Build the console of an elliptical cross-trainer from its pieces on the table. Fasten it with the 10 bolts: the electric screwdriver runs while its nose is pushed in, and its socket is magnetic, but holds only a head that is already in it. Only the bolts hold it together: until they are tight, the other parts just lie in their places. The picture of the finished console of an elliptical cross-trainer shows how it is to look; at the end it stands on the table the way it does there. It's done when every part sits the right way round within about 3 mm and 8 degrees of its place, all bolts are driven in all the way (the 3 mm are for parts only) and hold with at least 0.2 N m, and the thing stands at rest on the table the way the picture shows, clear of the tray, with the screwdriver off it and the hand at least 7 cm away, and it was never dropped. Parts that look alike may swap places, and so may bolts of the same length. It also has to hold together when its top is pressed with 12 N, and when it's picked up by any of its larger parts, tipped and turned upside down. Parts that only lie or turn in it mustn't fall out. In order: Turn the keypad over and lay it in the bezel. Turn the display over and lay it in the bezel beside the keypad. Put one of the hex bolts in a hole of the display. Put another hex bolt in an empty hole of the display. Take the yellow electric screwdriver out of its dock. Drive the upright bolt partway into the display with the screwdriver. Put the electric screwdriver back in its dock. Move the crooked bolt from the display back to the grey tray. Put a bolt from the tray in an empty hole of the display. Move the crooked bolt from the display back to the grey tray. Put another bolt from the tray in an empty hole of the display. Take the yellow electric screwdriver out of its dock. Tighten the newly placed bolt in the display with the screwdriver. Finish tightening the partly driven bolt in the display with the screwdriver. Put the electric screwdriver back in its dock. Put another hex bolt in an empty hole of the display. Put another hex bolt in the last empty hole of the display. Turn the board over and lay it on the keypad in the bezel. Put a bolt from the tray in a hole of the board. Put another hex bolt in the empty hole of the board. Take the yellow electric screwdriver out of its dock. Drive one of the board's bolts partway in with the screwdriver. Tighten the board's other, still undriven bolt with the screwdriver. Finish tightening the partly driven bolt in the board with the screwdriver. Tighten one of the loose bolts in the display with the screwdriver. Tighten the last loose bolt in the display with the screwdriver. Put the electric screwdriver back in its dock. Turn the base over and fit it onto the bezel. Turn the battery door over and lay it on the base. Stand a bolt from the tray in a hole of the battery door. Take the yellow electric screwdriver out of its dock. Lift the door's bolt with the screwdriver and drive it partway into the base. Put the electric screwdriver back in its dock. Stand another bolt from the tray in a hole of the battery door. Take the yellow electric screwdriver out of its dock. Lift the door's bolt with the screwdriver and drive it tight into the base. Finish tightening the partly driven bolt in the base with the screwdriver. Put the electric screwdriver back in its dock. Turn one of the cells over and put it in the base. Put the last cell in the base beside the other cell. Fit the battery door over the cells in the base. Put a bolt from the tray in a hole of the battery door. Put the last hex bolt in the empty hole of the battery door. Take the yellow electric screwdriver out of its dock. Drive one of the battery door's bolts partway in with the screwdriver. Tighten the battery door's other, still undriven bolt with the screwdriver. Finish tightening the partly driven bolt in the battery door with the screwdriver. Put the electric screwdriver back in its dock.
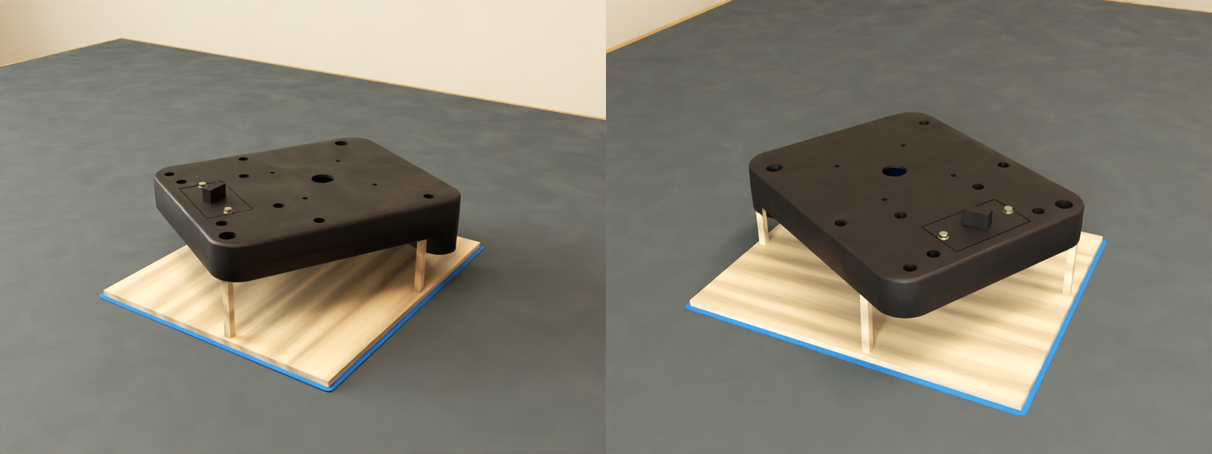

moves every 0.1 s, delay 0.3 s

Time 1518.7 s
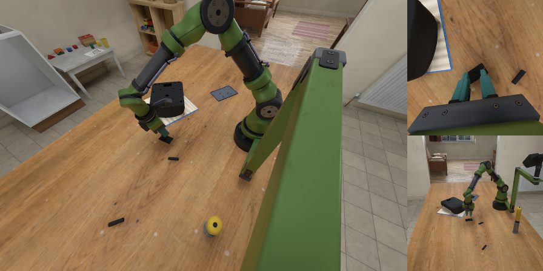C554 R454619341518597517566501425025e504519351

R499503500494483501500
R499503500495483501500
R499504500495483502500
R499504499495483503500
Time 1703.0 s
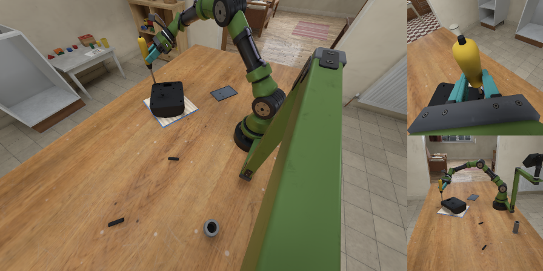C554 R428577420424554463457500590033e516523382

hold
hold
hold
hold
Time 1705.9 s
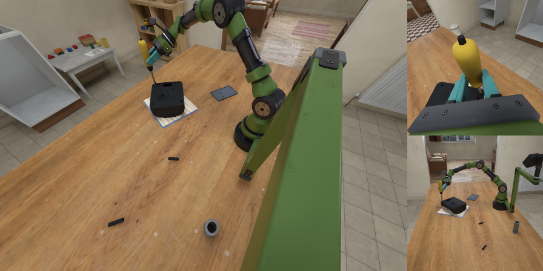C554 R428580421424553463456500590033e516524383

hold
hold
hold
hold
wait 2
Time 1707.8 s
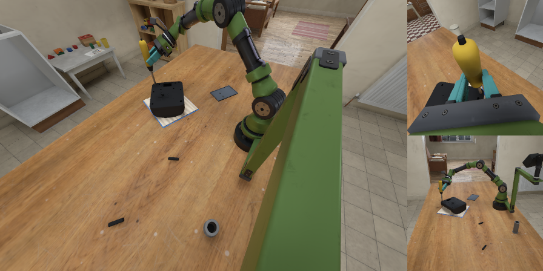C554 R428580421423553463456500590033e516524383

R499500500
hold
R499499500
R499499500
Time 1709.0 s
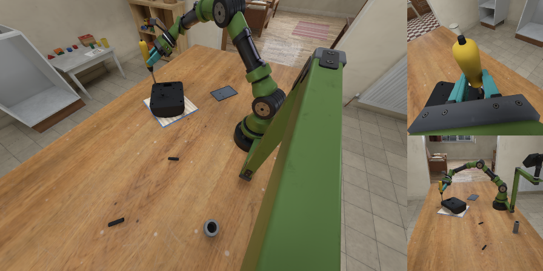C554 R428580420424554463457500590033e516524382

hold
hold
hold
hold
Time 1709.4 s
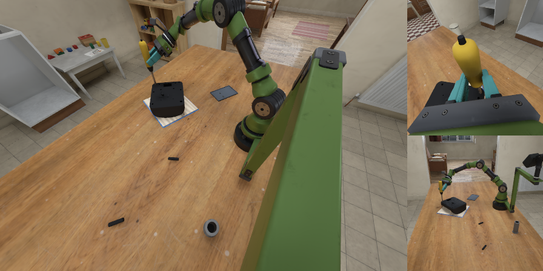C554 R428580420424554463456500590033e516524382

hold
hold
hold
R500501500
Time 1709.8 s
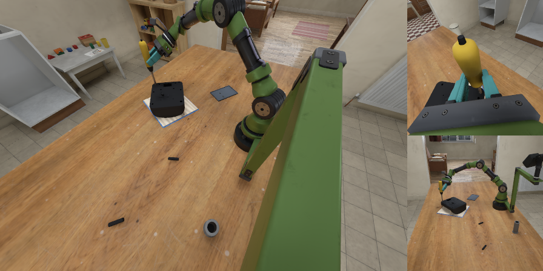C554 R428580420424554463457500590033e516524382

R500503500
R500504500
R500506500
hold
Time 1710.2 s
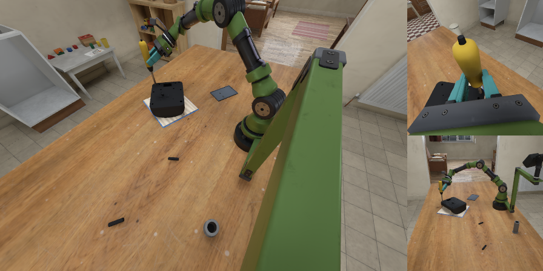C554 R428580420424553463456500590033e516524382

hold
R500504501
hold
hold
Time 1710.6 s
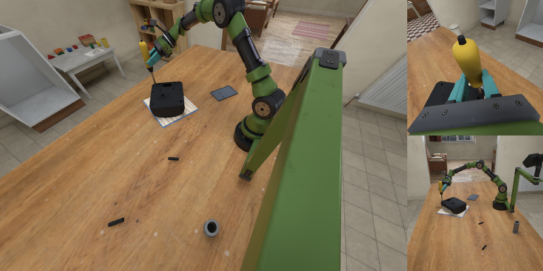C554 R428582420424554463456500590033e516524383

R500500500
R500501500
R501501500
R500500500
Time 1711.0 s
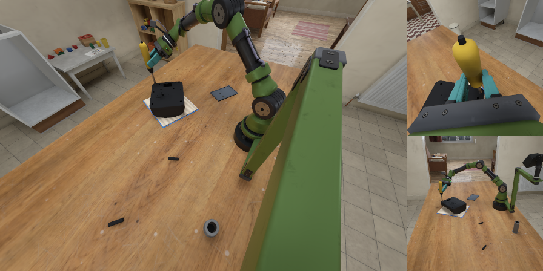C554 R428582420424554463456500590033e515525383

R499500501
R498500500
R499500499
R500500498
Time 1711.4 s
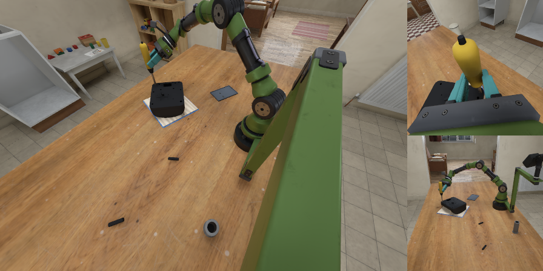C554 R428583420424553463457500590033e515525383

R501500498
R502500498
R502500499
R502500501
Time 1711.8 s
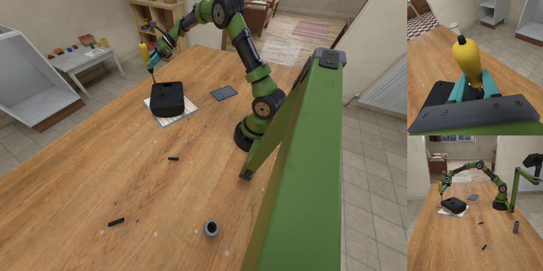C554 R428583420424554464457499590033e515525383

R501500502
hold
R500500502
R499501501
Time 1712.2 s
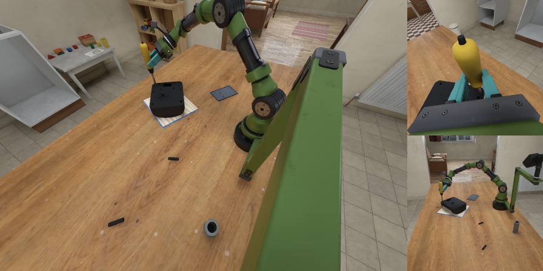C554 R428583420423553464457499590033e516524383

R499501501
R499501500
R499501499
hold
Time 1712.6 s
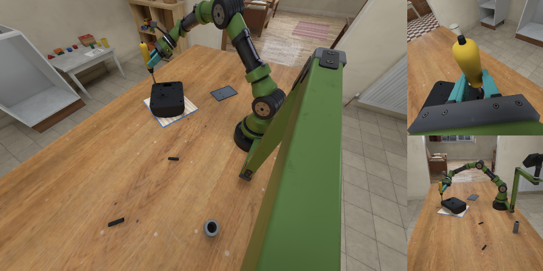C554 R428583421424553463456500590033e515525383

R500501498
hold
hold
R501501499
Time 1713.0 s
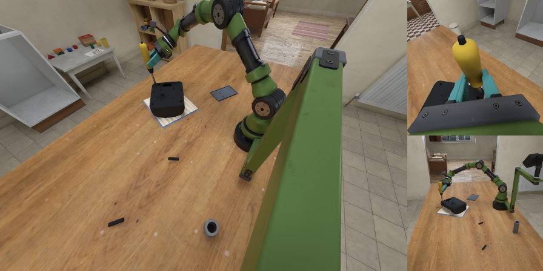C554 R428583420424554463457500590033e515525383

R501500500
hold
R499501501
hold
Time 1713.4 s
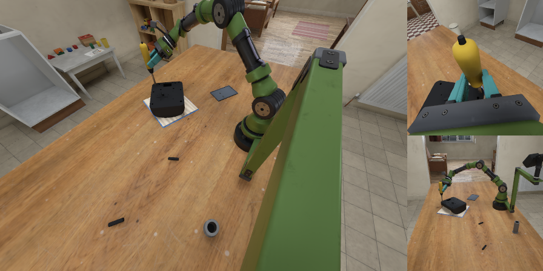C554 R428583420423553464457499590033e515524383

hold
hold
hold
hold
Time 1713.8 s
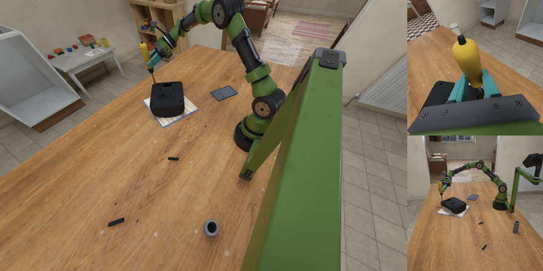C554 R428583421424553463456500590033e515525383

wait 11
R500502500
R501504499
R501505499
R502505499
R501505500
R500506500
hold
hold
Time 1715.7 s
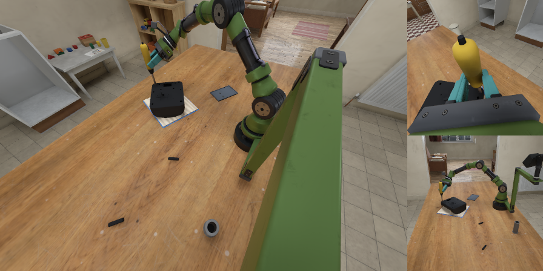C554 R428583420423553464457499590033e515525383

hold
hold
hold
hold
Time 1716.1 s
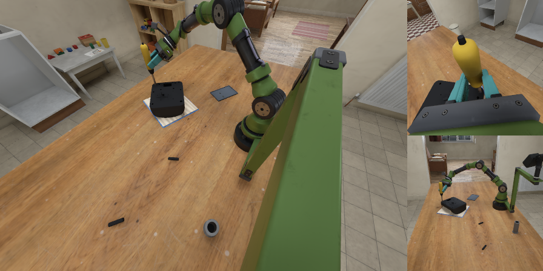C554 R428584420423553463457499590033e515525383

hold
hold
hold
hold
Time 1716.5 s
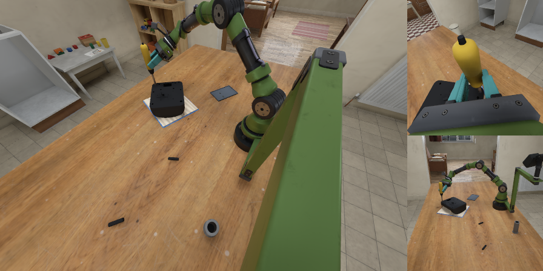C554 R428584420423553463457499590033e515525383

R500501500
R500499500
R500499500
hold
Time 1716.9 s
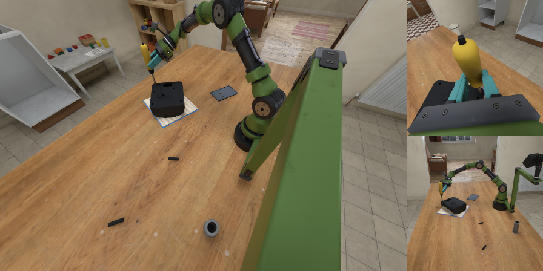C554 R428584420423553463457499590033e515525383

hold
hold
hold
hold
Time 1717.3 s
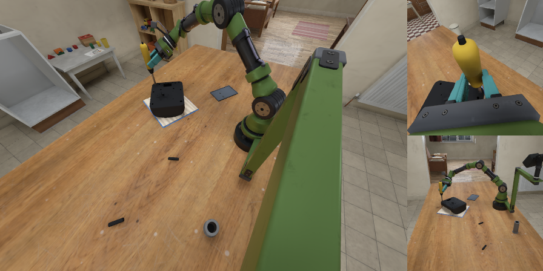C554 R428583420424553463457500590033e515525383

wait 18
R500503500
R501504500
R501505499
R501505499
R501505500
R501505500
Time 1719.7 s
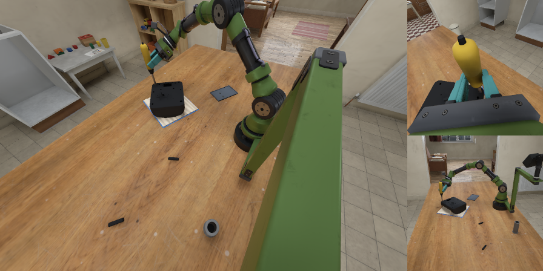C554 R428584420423553463457499590033e515525383

hold
hold
hold
hold
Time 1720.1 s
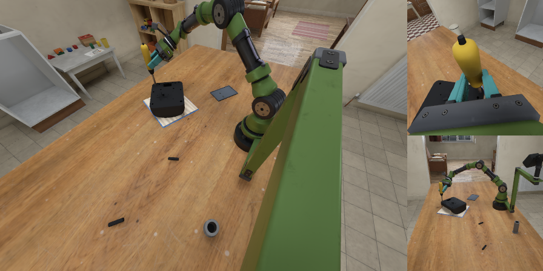C554 R428584420423552463457499590033e515525383

R500504500
R500505500
hold
hold
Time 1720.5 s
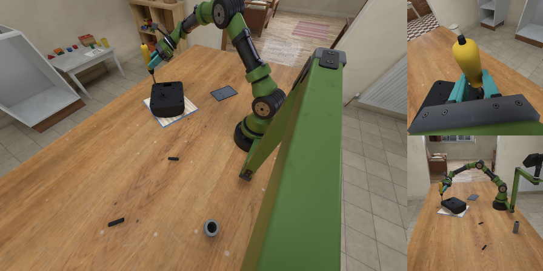C554 R428584420423552463457499590033e515525384

R501505499
hold
hold
hold
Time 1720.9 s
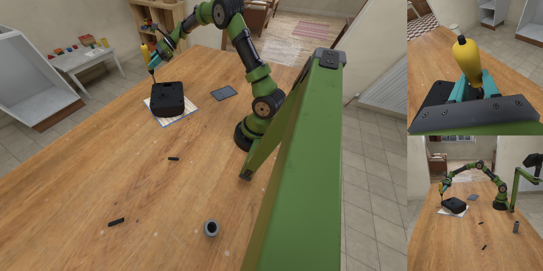C554 R428584421423552463457499590033e515525384

hold
hold
R500505499
hold
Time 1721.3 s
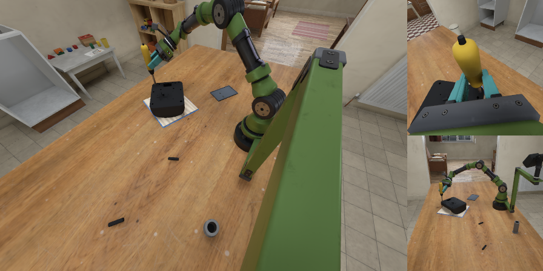C554 R428584420423552463457499590033e515525383

hold
hold
hold
hold
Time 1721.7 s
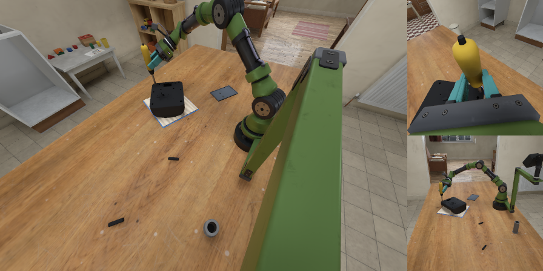C554 R428584420423553463456499590033e515525383

hold
hold
hold
hold
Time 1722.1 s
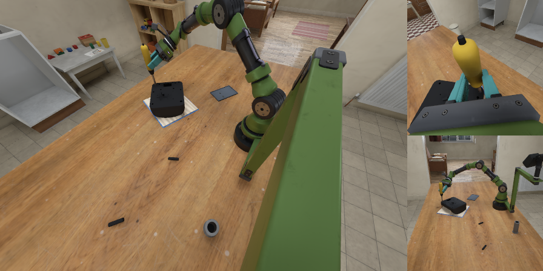C554 R428584420423553464457499590033e515525383

hold
hold
hold
hold
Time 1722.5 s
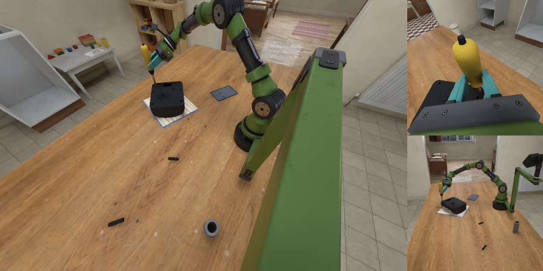C554 R428584420423553464457499590033e515525383

hold
hold
hold
R501500499500499499500
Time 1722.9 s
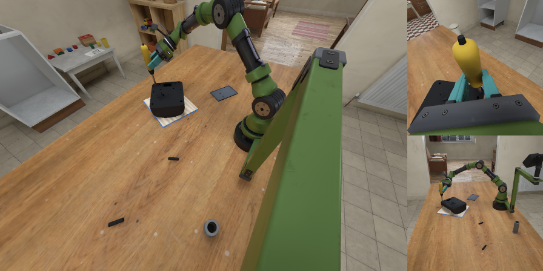C554 R428584420423553464457499590033e515525383

R501489500500496500500
R501482500500495500500
R500483500
R500491500500499500500
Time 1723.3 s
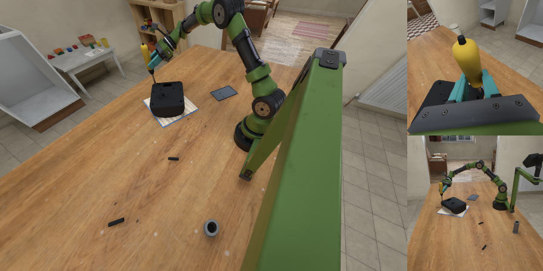C554 R428583420423552463455499589033e515525383

hold
hold
hold
hold
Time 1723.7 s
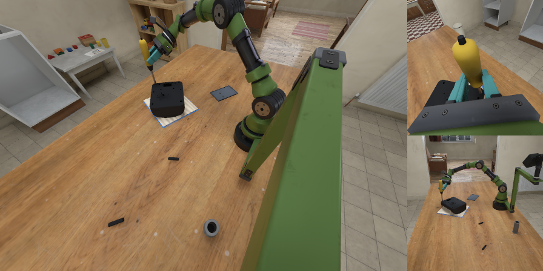C554 R429579420425553460452499588033e516525384

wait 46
R500498500
R500495500
R502493499
R505496496
R510499492
R517498485
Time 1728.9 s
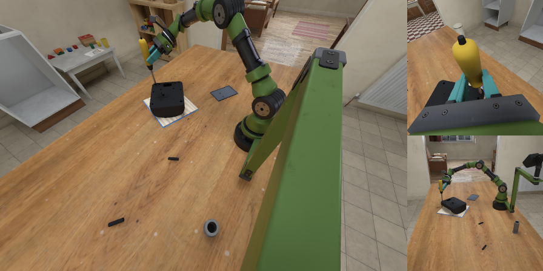C554 R428578420425553460452499588033e516525384

R523498479
R529498472499500500500
R534499469
R536500468
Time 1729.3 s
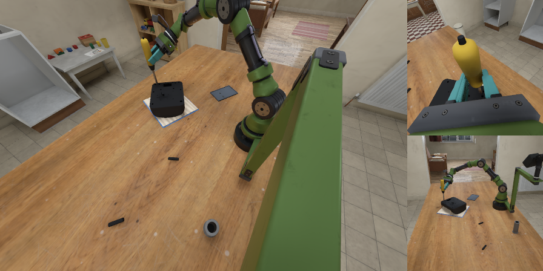C554 R433577416425553460452499588033e519520380

R537501467
R537500466
R534499467500500499500
R530499471
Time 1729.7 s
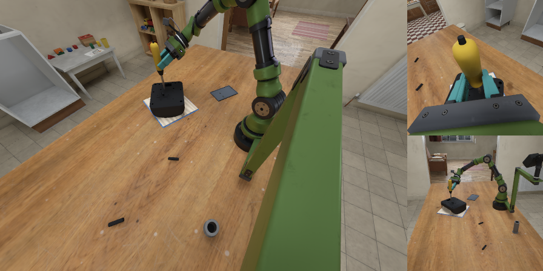C554 R447577404425552460453499588033e529510370

R525499476499499499500
R518499483
R511500489
R506503494
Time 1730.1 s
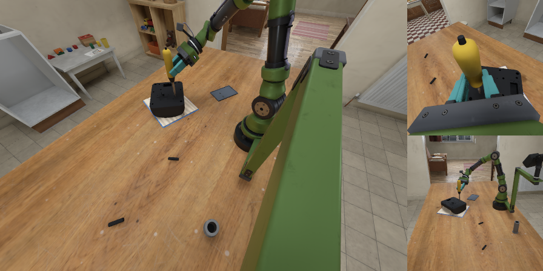C554 R463577388425553460453499588033e543502357

R504505497
R502504499
R500503500
hold
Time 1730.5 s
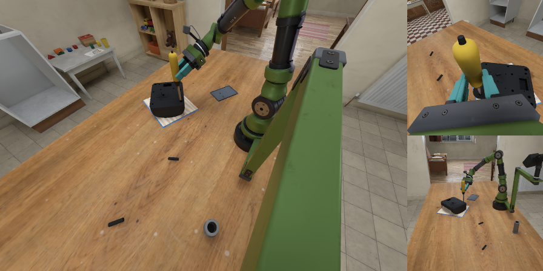C554 R468578384426553460452500588033e545501354

hold
hold
hold
hold
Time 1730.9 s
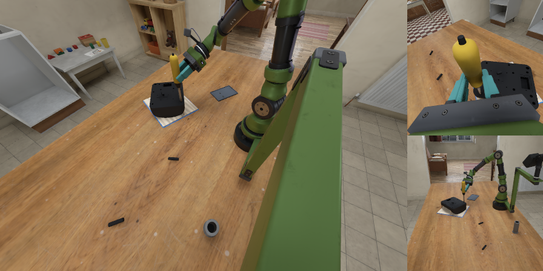C554 R468579384426553459452500588033e544502355

hold
hold
hold
hold
hold
hold
hold
hold
hold
hold
hold
hold
R500499501
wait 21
R500500500
R501501500
R501501500
R500501501
R500501501
hold
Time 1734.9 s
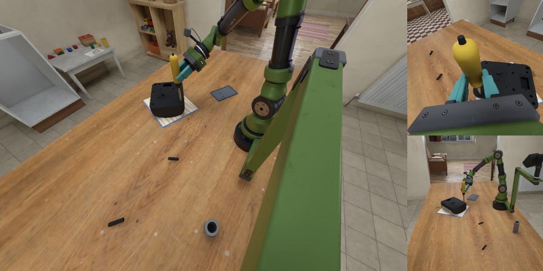C554 R468579384426553459452500588033e544502355

hold
hold
hold
hold
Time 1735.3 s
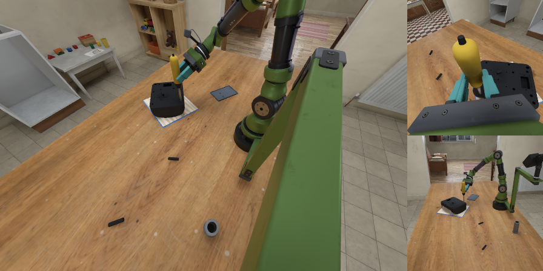C554 R468580384426553459452500588033e544502356

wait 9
R501500500
R501500499
hold
R501499500
R501499501
R500499502
hold
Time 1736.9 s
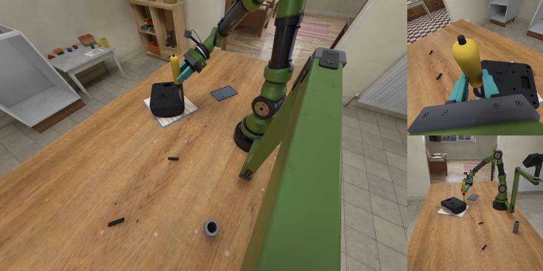C554 R468580384426553460452500588033e544502355

R500500501
hold
R500500499
hold
hold
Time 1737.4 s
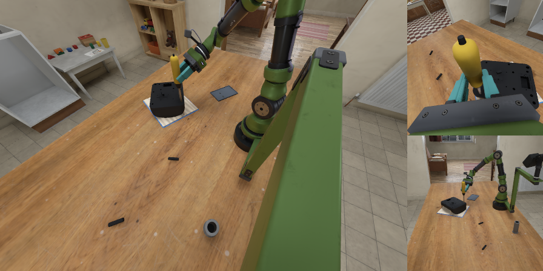C554 R468580384426553459452500588033e544502356

hold
hold
hold
hold
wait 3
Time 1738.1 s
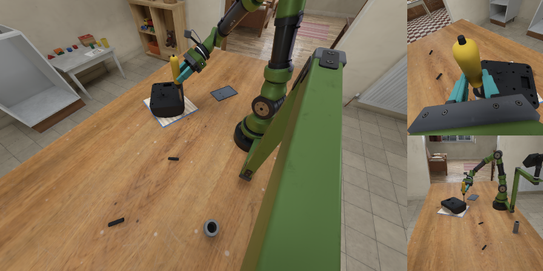C554 R468580384426553460452500588033e544502356

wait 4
R500500500
R500503499
R500504499
R499503500
R500503500
R501503500
R501502500
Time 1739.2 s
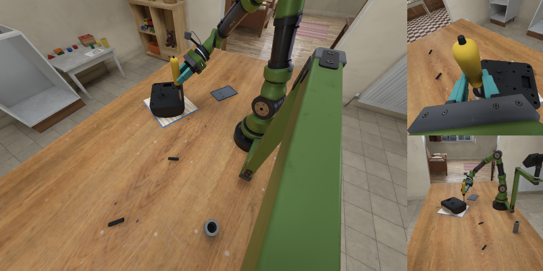C554 R468582384426553460452500588033e544502356

R501503500
R501504500
R501504500
R501504500
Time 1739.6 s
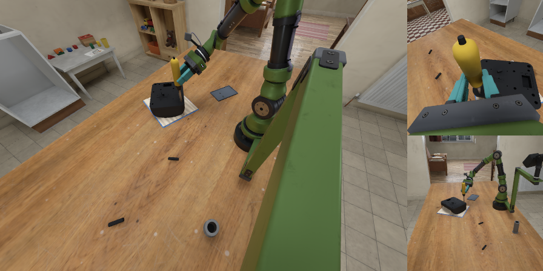C554 R468582384426553459452500588033e543502357

R501504500
R500503500
R500501499
R500501499
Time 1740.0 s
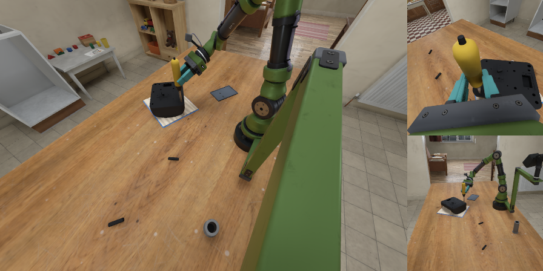C554 R468583384425552459452500588033e543502357

hold
hold
hold
hold
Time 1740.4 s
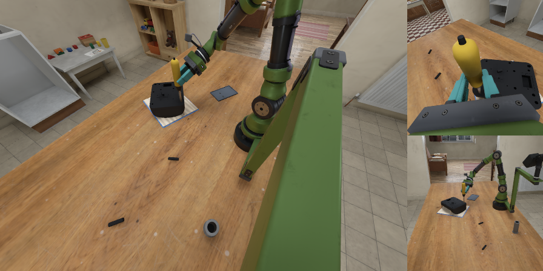C554 R468583384425553460452500588033e543502357

hold
hold
hold
hold
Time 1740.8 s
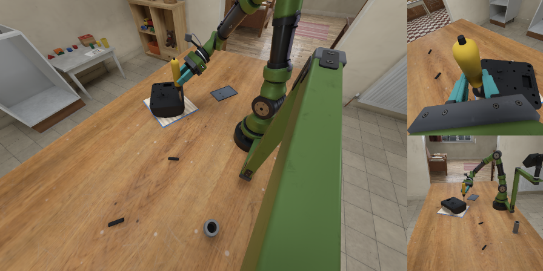C554 R468583384425553460452500588033e543502357

hold
hold
hold
hold
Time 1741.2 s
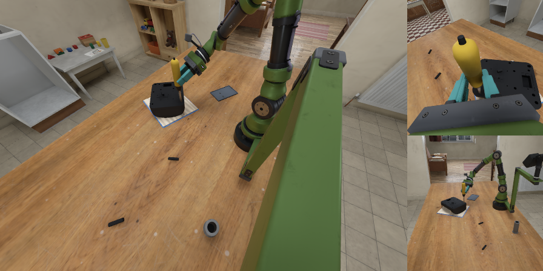C554 R468583384425553460452500588033e543502357

hold
hold
hold
hold
